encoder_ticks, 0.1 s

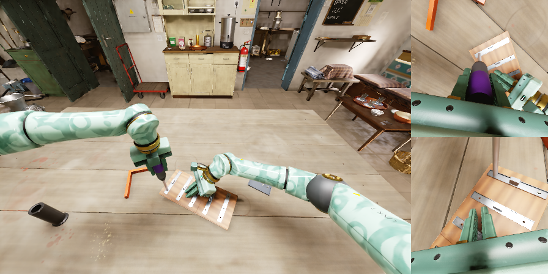R joints 63 16 -86 79 -97 57 -78, 419 79 784, -22 68 -70, 95 32 1, 9. L joints 98 44 -98 115 -124 99 -114, 437 175 929, 0 0 -100, 43 -90 0, 33. Torso joints 305. Base. Camera 161 2 1346, 73 2 -68, 2 -100 0
2767,2235,1067,2943,942,2698,1155,9,3161,2545,931,3351,637,3173,755,33,305,0,0,2048

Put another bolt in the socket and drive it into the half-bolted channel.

2764,2231,1064,2936,940,2698,1154,9,3156,2547,929,3349,635,3167,755,23,304,0,0,2048
